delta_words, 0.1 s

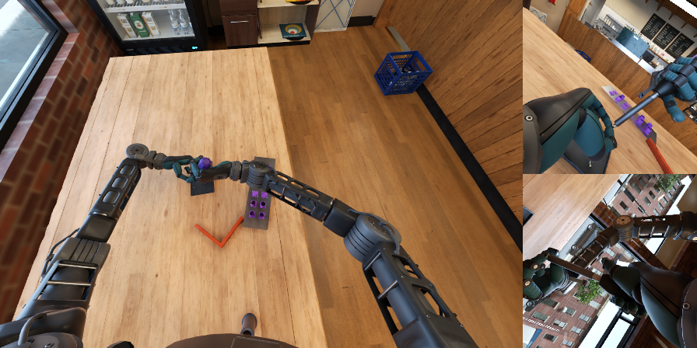R -226 493 285, -75 -16 65, -63 -16 -76, 0, tips 66 95 79, 21 30 72, 5 27 64, -12 29 63. L -248 639 271, 64 37 -67, -70 -9 -71, 0, tips 17 -39 106, 19 -51 108, 7 -45 63, -11 -43 56. Base. Head 7 66. Camera 706, 0 91 41, 100 0 0

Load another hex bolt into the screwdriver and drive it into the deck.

R left 1 tipaway 0t499500501i500500495m500503496r500503496 L up 1 away 1t500495498i501506497m500500501r500501500 B500500500
